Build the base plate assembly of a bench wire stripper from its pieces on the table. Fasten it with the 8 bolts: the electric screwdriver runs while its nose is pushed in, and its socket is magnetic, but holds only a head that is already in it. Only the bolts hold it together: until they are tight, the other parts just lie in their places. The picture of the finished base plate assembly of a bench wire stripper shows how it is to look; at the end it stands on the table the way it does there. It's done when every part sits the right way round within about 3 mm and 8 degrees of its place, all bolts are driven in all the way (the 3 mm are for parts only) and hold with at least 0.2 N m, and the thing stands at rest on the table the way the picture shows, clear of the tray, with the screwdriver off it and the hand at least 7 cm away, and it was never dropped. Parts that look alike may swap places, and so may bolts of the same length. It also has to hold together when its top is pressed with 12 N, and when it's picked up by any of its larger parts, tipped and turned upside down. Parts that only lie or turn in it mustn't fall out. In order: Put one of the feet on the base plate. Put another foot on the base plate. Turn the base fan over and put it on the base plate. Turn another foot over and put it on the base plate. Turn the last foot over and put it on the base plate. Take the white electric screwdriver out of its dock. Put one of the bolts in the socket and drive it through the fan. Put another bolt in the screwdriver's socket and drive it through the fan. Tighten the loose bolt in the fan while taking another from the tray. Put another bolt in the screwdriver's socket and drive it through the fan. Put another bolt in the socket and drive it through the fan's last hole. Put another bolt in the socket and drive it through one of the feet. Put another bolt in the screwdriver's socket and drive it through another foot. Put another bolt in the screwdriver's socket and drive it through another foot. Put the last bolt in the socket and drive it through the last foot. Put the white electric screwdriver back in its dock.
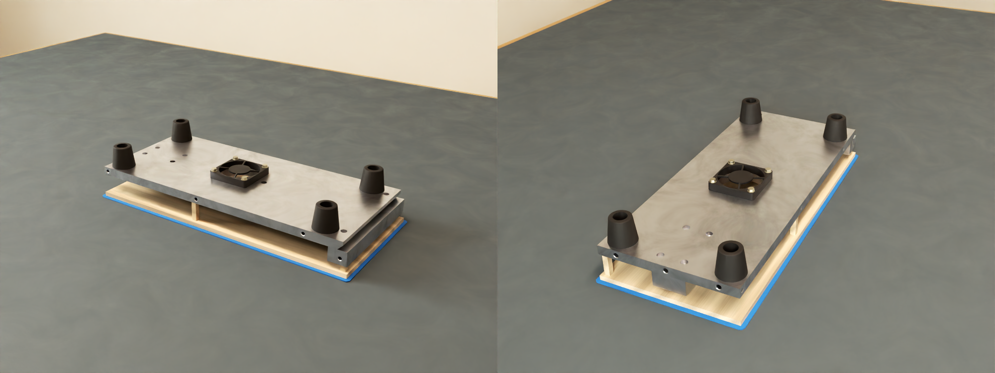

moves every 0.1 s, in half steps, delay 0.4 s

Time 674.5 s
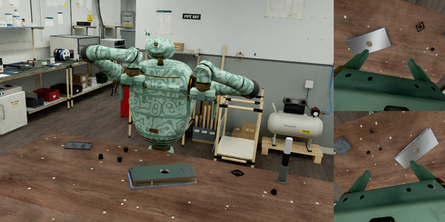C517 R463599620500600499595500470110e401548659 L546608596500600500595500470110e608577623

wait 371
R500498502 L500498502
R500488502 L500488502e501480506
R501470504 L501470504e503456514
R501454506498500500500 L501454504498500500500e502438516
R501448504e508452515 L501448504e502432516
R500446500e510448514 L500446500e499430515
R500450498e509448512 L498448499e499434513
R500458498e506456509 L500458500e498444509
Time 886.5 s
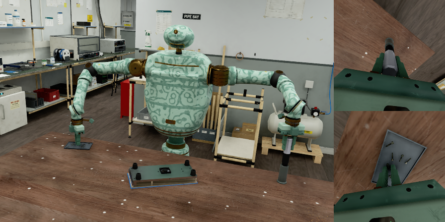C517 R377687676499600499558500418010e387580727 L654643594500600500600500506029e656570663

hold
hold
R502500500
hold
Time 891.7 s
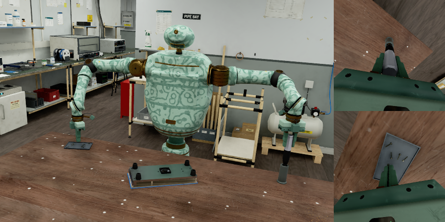C517 R378680676500600498556499417002e387573727 L655637593500600500600500506029e656569665

R592474445487528456500 L480424495500504502500
R595476442488528451500 L460442487499508504500
R595476442490528449500 L438462480499510504500
R595478442491528447500 L418480477499512506500
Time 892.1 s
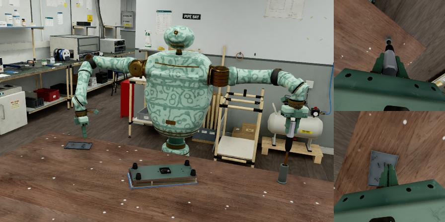C517 R392671669515599492542486410002e387569727 L655619594500600500600500506029e656567666

R595480444493526446500 L408490477498514509500e497510462
R594480444495524446500 L402492478498516509500
R594480446497522445500 L398488477498518507500
R595486444498520443500 L392492479499518506500
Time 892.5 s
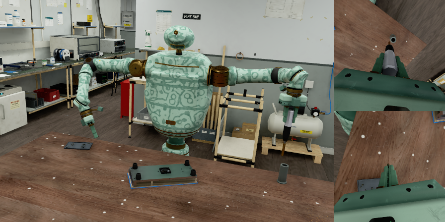C517 R411666657543588479515470406002e386574727 L647607591498600500600502501029e655565662

R595488444500518442500 L390492479499516506500
R594488444503516444500 L391494485499516506500
R592488447505514445500e549610480 L395496491499516506500
R590494447506510447500e568620482 L397498492499518506500
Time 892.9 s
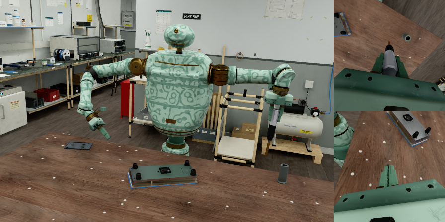C517 R431662645569564466485467407002e388588725 L627605586493600500599507490029e654566653

R587498450507508453500e578614481 L398496494499518506500
R581496454508506465500e575592480 L399492500501516504500
R570494467508504475500e564566484 L399492508500516502500
R556488478505504486500 L398492510499516502500
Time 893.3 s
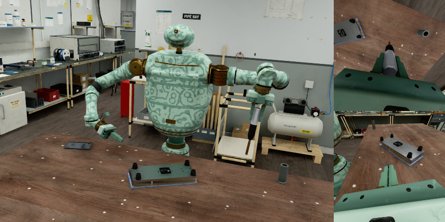C517 R451659633585533459463480409002e396609720 L603605583489599500597510478029e649568640

R540486486502502493500e525520494 L398492510499516504500
R527488493 L396492513501516504500
R516494496 L398492512500514502500
R506496499 L401492516500514500500
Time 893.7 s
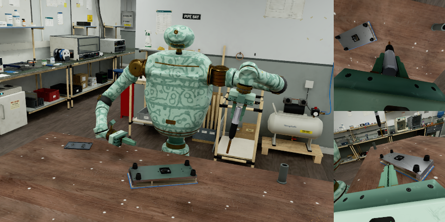C517 R468658624589511456456497410002e411629716 L582604582487599502593513466029e641571626

L404490519500516500500
L407490525498516500500
L408492528498516500500
L407494531500516500500
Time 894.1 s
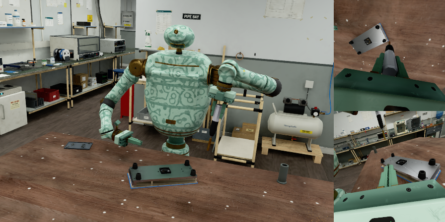C517 R475656622589508455455500411002e415632715 L560603585486599504588514456029e629571612

L405494533500516498500e411496462
L404492536498516499500
L403492540498516499500
L405492540498516499500
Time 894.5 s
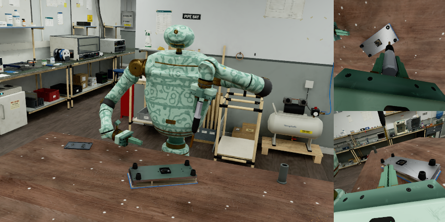C517 R475656621589508455455499411002e414632715 L539602589487599504583513445029e613569602

L407494541497516497500
L408498545497516497500e396492496
L409498549497518497500
R500500502 L414498552497518497500
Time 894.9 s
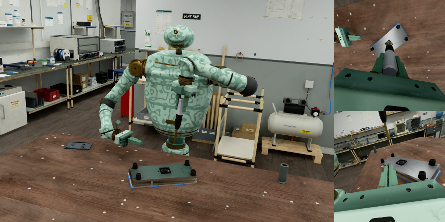C517 R475656621589508455455499411002e414632715 L519601597490599505576511436029e593567595

L418498551497516495500
L420498552497516495500e403490524
L426500551495516495500
L440506541495512497500
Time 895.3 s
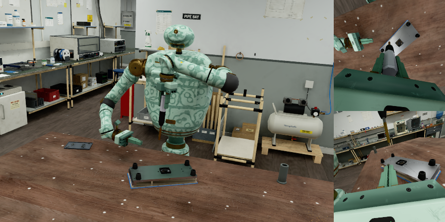C517 R475656621589508455455499411002e415632715 L499601606494600504568507427029e571564594

L458510529498508499500
L477510516
L491508506500502500500
hold
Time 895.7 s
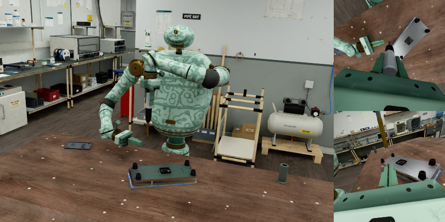C517 R475656622589508455455499411002e414632715 L482601617499600502559502419029e550561599

hold
hold
hold
hold
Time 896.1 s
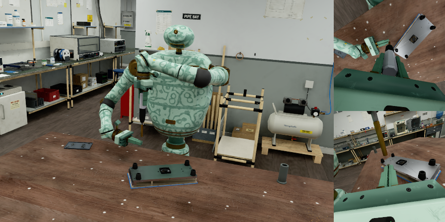C517 R475656622589508455455499411002e414632715 L475604622500600500555500417029e543562602

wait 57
L500502500
L500506500
L499508502
L499508502
L499508502
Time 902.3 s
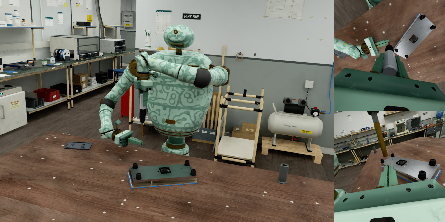C517 R475656622589508455455499411002e414632715 L475604622500600500555500417029e543562601

L499508502e496514501
L500508502
L500508502
L500508500
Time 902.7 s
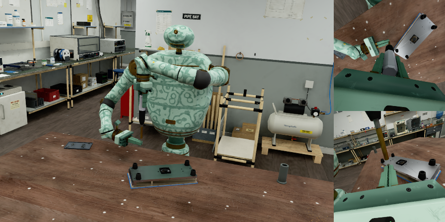C517 R475656622589508455455499411002e414632715 L475606622500600500555500417029e543564601

L500506502
L502506501
L502506501
L502506500
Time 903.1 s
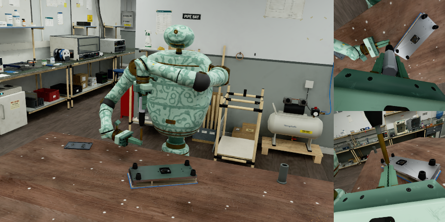C517 R475656622589508455455499411002e414632715 L475609622500600501555500417029e543567601

R500494500 L500508500
L500508500
L502508501
L502508501
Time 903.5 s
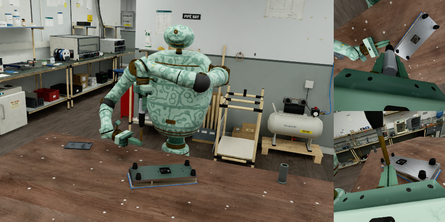C517 R475657622589509455455499411002e414632715 L475610622500600500555500417029e543568601

hold
hold
hold
hold
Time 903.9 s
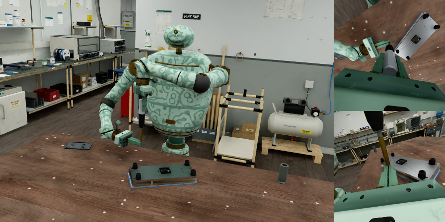C517 R475657622589509455455499411002e414632715 L475611622500600501555501417029e543568601

hold
hold
hold
hold
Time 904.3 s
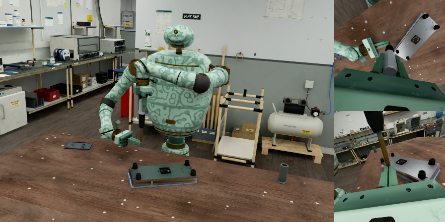C517 R475657622589509455455499411002e414632715 L475611622500600501555500417029e543568601

hold
hold
hold
hold
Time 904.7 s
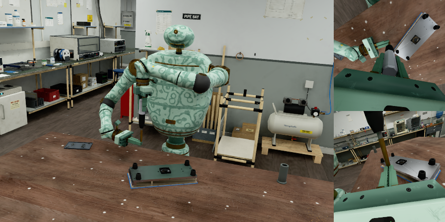C517 R475657622589509455455499411002e414632715 L475611622500600501555500417029e543568601

hold
hold
hold
hold
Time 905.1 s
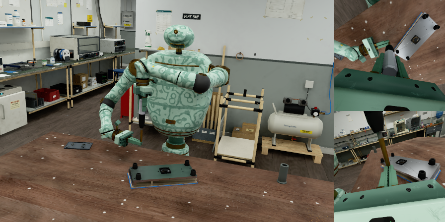C517 R475657622589509455455499411002e414632715 L475611622500600501555500417029e543568601

hold
hold
hold
hold
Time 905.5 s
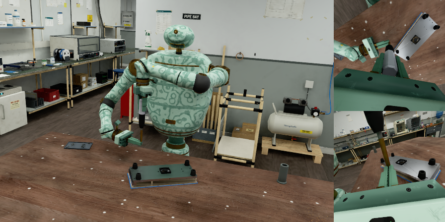C517 R475657622589509455455499411002e414632715 L475611622500600501555500417029e543568601

hold
hold
hold
hold
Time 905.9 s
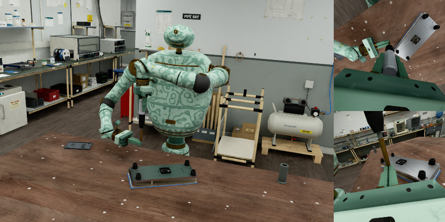C517 R475657622589509455455499411002e414632715 L475611622500600501555500417029e543568601

hold
hold
hold
hold
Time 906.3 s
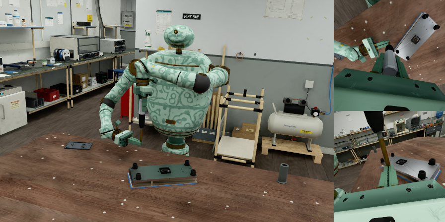C517 R475657622589509455455499411002e414632715 L475611622500600501555500417029e543568601

hold
hold
hold
hold
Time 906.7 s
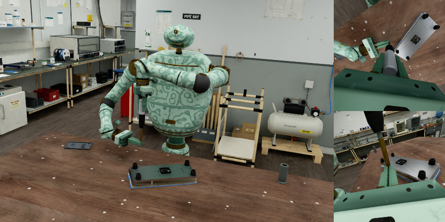C517 R475657622589509455455499411002e414632715 L475611622500600501555500417029e543568601

hold
hold
hold
hold
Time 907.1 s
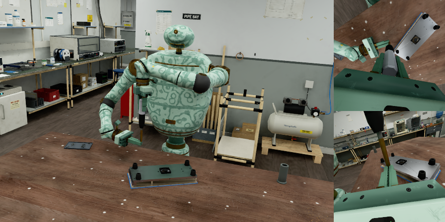C517 R475657622589509455455499411002e414632715 L475611622500600501555500417029e543568601

hold
hold
hold
hold
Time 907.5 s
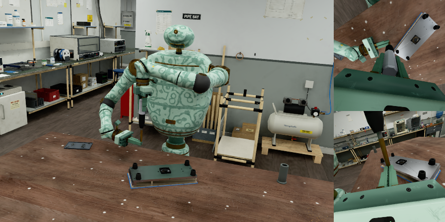C517 R475657622589509455455499411002e414632715 L475611622500600501555500417029e543568601

hold
hold
hold
hold
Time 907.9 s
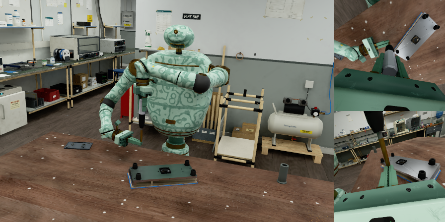C517 R475657622589509455455499411002e414632715 L475611622500600501555500417029e543568601

hold
hold
hold
hold
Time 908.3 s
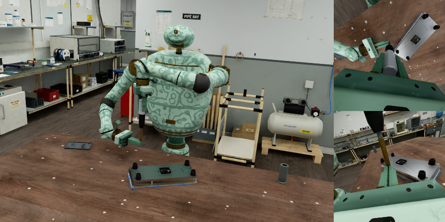C517 R475657622589509455455499411002e414632715 L475611622500600501555500417029e543568601

hold
hold
hold
hold
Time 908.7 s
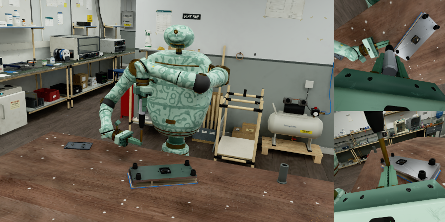C517 R475657622589509455455499411002e414632715 L475611622500600501555500417029e543568601

hold
hold
hold
hold
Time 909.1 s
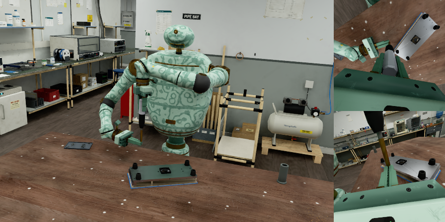C517 R475657622589509455455499411002e414632715 L475611622500600501555500417029e543568601

hold
hold
hold
hold
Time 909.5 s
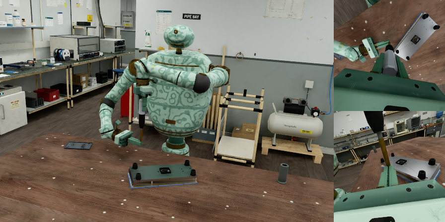C517 R475657622589509455455499411002e414632715 L475611622500600501555500417029e543568601

hold
hold
hold
hold
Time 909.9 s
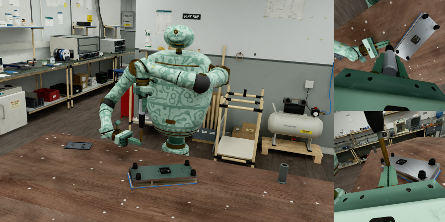C517 R475657622589509455455499411002e414632715 L475611622500600501555500417029e543568601

hold
R500496500500500500515
R500496500500500500508
R500498500
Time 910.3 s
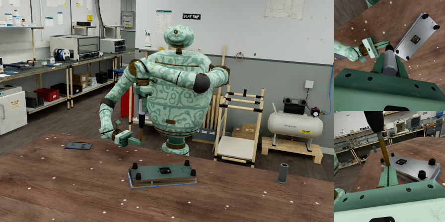C517 R475657622589509455455499411002e414632715 L475611622500600501555500417029e543568601

L500496500500500500500
L500498502
hold
hold
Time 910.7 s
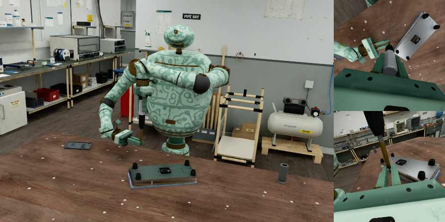C517 R475656621589509455455499411011e414631715 L475612622500600500555500417029e543569601

hold
L500496500
L500494500
R499498504 L500486502
R494498508 L500474502
R479500513 L504462499
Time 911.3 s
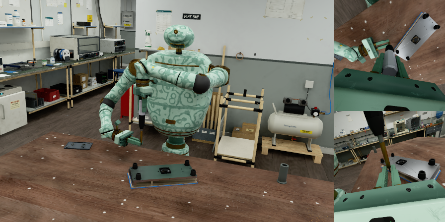C517 R475656621589509455455499411011e414632715 L475612622501600500555500417029e543569601

R460498520498500500500 L505456497
R447496527492498508500 L511464485
R444498532482494521500 L523482468e526498488
R444500534468490537500 L537502450
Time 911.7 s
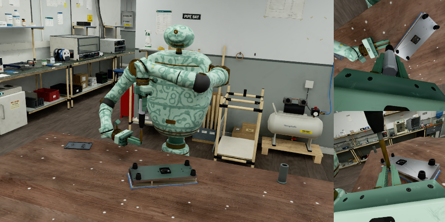C517 R474656622589509455455499411010e414631715 L475610622500600500555500417029e543567601

R446502534453486553500 L547520437
R447502537446480565500 L551528430
R450502539444476567500 L555534429
R449502537444470567500 L555536429e558546486
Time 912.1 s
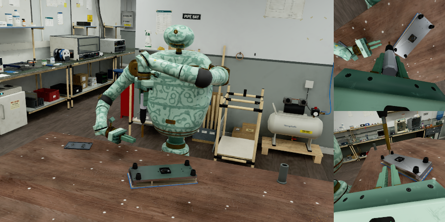C517 R464656628589513456457490410010e409627720 L477603618500600500555500417029e546563600

R447506536446462567500 L553540430
R445506536450458566500 L549542432
R443508538452452563500 L548544433
R442508541455448562500e487464522 L542544443
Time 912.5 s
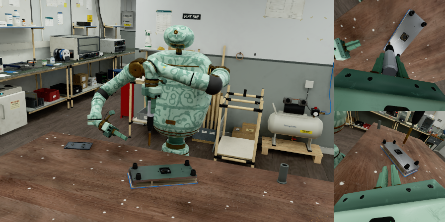C517 R452656635584535459484444419010e403618728 L488609604500600500555500417029e558569596

R440508541459444561500 L532544461
R440510541463438558500 L520538481
R442512541467434557500 L509526494
R442516541470432555500e499484515 L502512500
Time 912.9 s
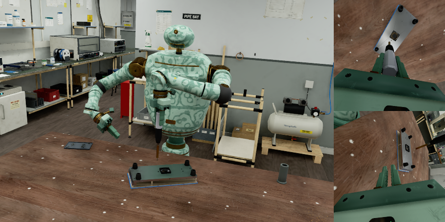C517 R441657643572559464539423450010e398608733 L498619589500600500555500417029e569579594

R440518539474428554500 L500502502
R440518539479424550500
R440518541485422549500
R441518543489420546500e503496512
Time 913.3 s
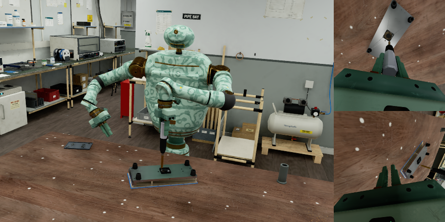C517 R428659651555579473582442498010e397601737 L503627583500600500555500417029e573586595

R441518543494418543500
R441520543497418540500
R442522543501416537500
R442522543503414530500e512506514
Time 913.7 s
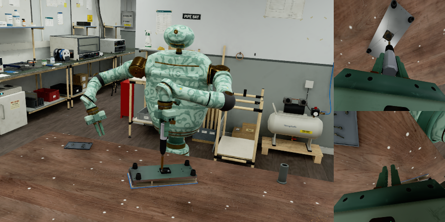C517 R415663660535592484582479553010e397599740 L503628583500600500555500417029e573587595

R442522541504412524500
R445526538502416516500
R449530537502422508500 L500498502
R462534530500438502500
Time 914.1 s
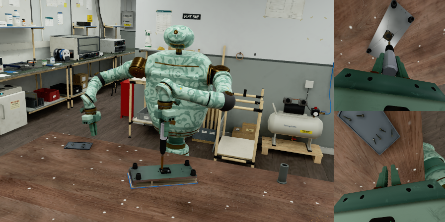C517 R403667669512599495539500592010e398598742 L503628583500600500555500417029e573587595

R476538518500460500500e516526506
R488536509500480500500
R495528505500492502500
R500516502
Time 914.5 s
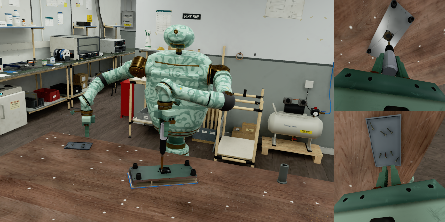C517 R391673677502600500478500598010e401600746 L503628583500600500555500417029e573587595

hold
R500500502
hold
hold
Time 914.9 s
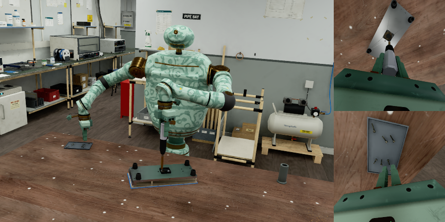C517 R387680679501600500459500591010e403605747 L503628583501600500555500417029e573587595

hold
hold
hold
hold
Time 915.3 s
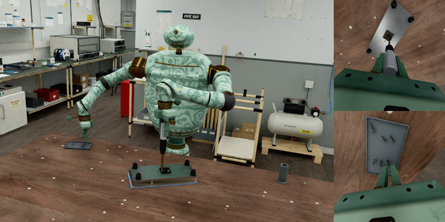C517 R387681679501600500459500591010e404605747 L503628583500600500555500417029e573587595

hold
hold
hold
hold
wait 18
